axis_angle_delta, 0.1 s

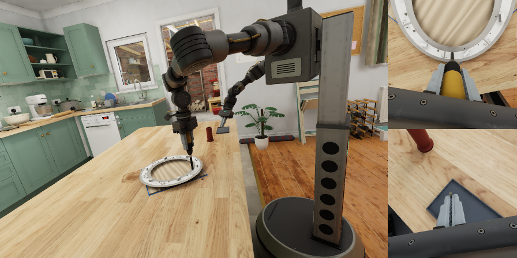R 559 -75 48, 11 60 -79, 99 -17 1, 2. L 360 509 147, 0 0 -100, 0 -100 0, 30. Base. Camera -186 1061 440, 64 -71 -28, -76 -63 -15

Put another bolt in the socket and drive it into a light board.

right position: 0.0 0.0 0.0; gripper: 0.0
left position: -0.1 0.1 -0.1; rotation: -0.13 -0.97 0.22 0.3; gripper: 0.1
base: 0.0 0.0 0.0
